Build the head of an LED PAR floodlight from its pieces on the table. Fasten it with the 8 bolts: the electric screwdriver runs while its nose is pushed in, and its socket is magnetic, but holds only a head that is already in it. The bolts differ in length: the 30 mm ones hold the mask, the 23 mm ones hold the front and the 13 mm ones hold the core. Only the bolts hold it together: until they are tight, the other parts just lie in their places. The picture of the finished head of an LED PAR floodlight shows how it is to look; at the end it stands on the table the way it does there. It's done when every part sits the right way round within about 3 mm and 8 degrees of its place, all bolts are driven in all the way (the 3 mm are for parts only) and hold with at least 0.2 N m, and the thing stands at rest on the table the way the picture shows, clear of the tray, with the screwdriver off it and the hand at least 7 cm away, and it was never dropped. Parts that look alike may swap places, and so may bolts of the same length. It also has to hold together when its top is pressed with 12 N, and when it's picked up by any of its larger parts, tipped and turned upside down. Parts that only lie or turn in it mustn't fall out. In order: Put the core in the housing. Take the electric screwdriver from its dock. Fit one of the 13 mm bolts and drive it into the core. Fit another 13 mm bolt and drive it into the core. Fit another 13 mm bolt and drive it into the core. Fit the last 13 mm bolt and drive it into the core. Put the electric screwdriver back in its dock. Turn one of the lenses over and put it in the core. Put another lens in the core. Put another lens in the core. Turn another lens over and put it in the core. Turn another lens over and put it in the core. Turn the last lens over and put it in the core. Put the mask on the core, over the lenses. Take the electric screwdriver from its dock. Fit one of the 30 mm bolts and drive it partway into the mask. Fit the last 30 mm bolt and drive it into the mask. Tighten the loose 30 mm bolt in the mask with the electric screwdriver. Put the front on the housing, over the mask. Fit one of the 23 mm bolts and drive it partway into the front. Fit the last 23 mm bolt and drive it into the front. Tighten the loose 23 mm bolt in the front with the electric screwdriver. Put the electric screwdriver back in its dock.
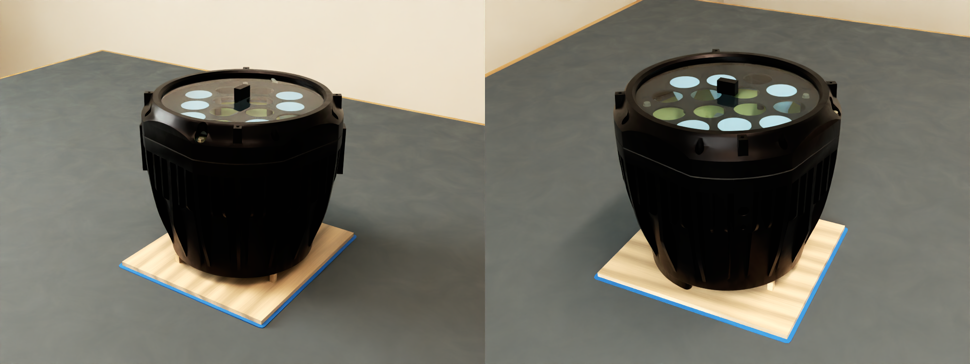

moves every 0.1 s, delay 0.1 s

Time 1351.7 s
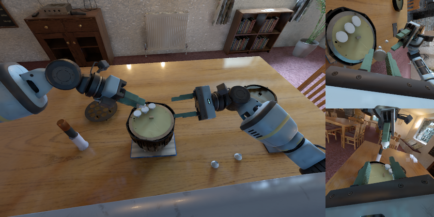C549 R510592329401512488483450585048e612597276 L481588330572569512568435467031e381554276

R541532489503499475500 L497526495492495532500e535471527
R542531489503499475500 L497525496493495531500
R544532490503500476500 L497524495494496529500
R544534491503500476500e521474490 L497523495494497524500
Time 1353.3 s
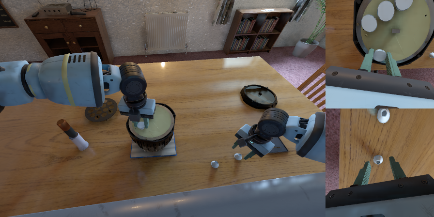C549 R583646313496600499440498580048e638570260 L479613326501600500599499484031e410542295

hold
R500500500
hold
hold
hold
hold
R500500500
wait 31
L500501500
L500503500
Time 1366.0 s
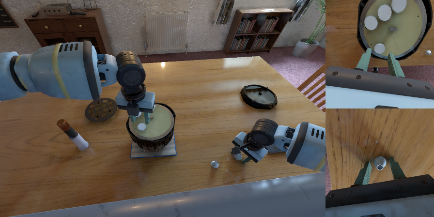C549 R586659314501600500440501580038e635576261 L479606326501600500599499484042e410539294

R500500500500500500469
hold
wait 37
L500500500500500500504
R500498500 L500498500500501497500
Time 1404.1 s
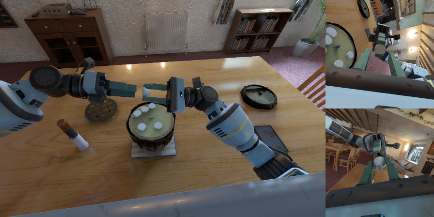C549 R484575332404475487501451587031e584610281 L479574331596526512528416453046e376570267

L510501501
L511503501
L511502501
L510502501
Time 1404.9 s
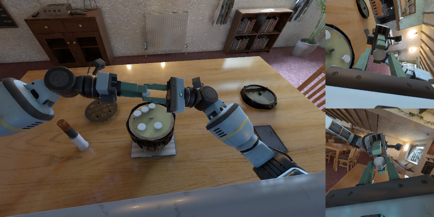C549 R484575332404475487501451587031e584610281 L486575332596526512528416453046e380570271

hold
L500500499500500500460
L500500500500500500460
L500500500500500500461
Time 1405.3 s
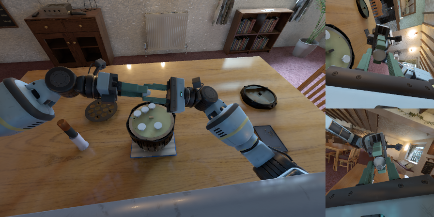C549 R484575332404474487501451587031e584610281 L486575332596526512528416453033e380570271

hold
hold
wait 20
R500501500500500500515
hold
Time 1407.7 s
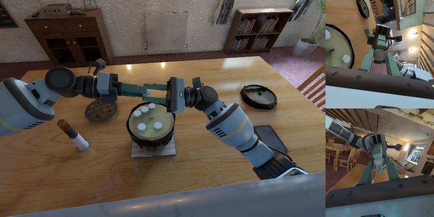C549 R484575332404474487502451587033e584610281 L486575332596526512528416453031e380570271

hold
hold
R502500500 L498500500
R506502501 L496499500
R512503501 L495500499500500502500
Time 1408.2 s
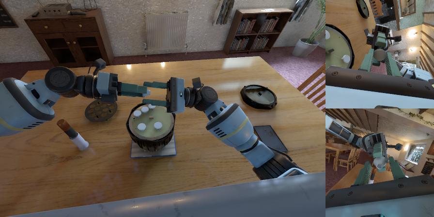C549 R485575332404474487502451587046e584610281 L486575332596526512528416453031e380570271

R520504502 L495503499500500505500
R528504503e518498494 L498507499499501509500
R537504505 L503512499499501515500
R543503506 L509518500499502521500
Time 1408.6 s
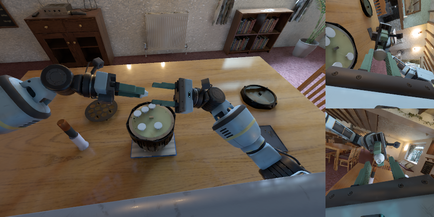C549 R493576333404474487502451587046e589610279 L484577332594533511534418454031e379567271

R548501505e526494491 L514524501498502526500e519464527
R550500505 L517529501498502530500
R551500506 L518528501498502533500
R550500506e523490492 L517527501498502533500
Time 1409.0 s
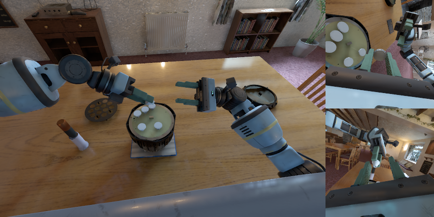C549 R514577335404475487502451587046e600607274 L490587332576565507560435454031e387553282

R549499506 L515526501498502533500
R545498506e511495495 L514526501498502532500
R539498505 L515524502498502530500
R531499504 L514522502498502527500
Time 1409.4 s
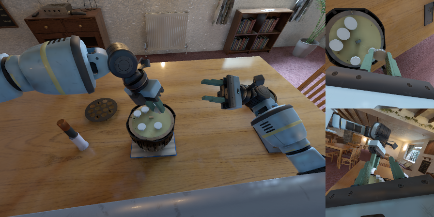C549 R535577338404474487502451587046e608604271 L497598332535594502583470453031e410540295

R521500503 L511522502499502521500e552494509
R512501502 L508522501500501514500
R505500501 L504519500500501508500
L501514500500501504500
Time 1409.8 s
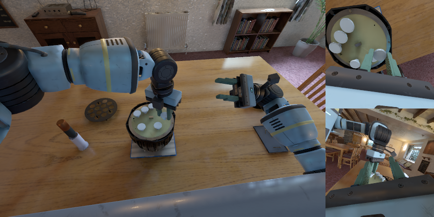C549 R545577339404474487502451587046e611602271 L502608333503600500588497452031e432538299

L500510499
L501507499
hold
hold
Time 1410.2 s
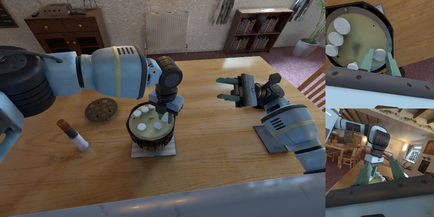C549 R546576339404474487501451587046e611602271 L502613333500600500587500451031e435540299

hold
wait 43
L500501500
L500502499
L500504499
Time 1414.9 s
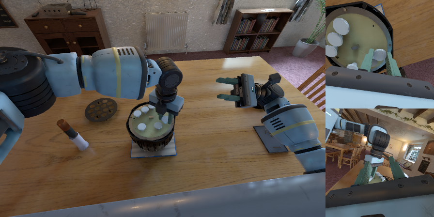C549 R546576339404474487501451587046e611602271 L502613333500600500587500451031e435541299

L500505500
L500504500
L500503500
L500503500
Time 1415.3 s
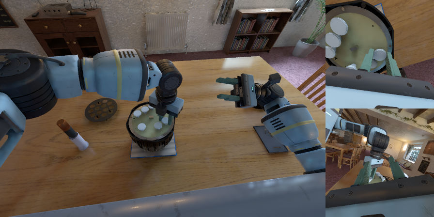C549 R546576339404474487501451587046e611602271 L502615333500600500587500451031e435541299

hold
L500501500
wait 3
L500500500500500500515
L500500500500500500511
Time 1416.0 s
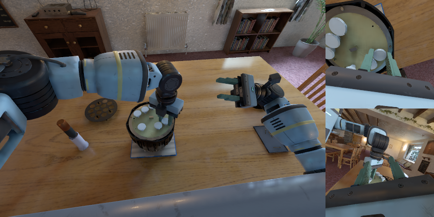C549 R546576339404474487501451587046e611602271 L502616333500600500587500451031e436542300

hold
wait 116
L500499500
L500498500
L500497500
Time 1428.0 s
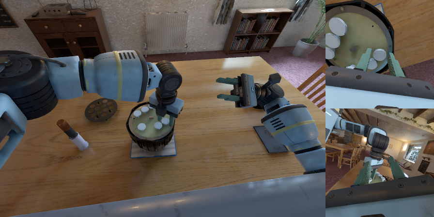C549 R546576339404474487501451587046e611602271 L502616333500600500587500451042e436542300

L500495500
L500491500
L500487500
L500485500
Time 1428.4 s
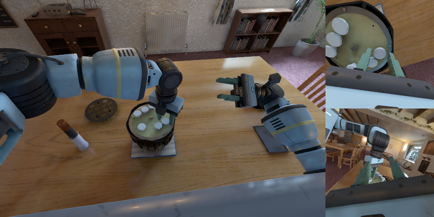C549 R546576339404474487501451587046e611602271 L502613333500600500587500451042e435541299

L500486500
L501489500e501491499
L501492500
L500494500
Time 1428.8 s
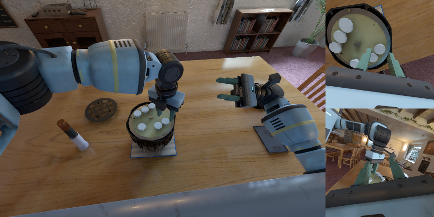C549 R546576339404474487501451587046e611602271 L502608333500600500587500451042e435537299

L500498500
hold
hold
hold
B504500500
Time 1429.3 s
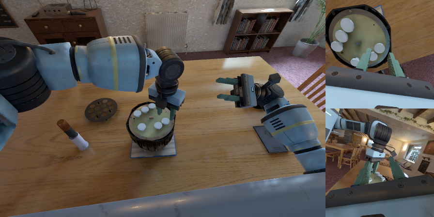C549 R546577339404474487501451587046e611602271 L503606333500600500587500451042e435536299

B515500500
B530500500
B544500500
B551500500
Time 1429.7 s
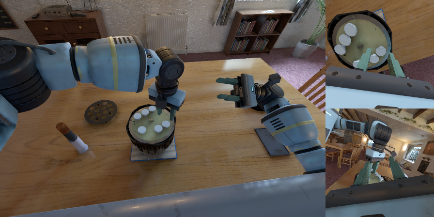C548 R546576340404474487502451587046e611602272 L503606333500600500587500451042e435537301

B550500500
B541500500
B527500500
B511500500
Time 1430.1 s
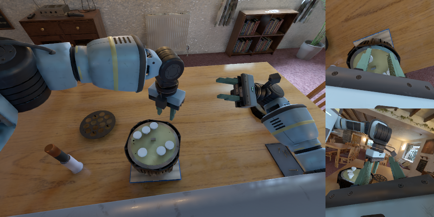C549 R546577339404474487501451587046e611602270 L503606332500600499587500451042e435536298

hold
hold
hold
hold
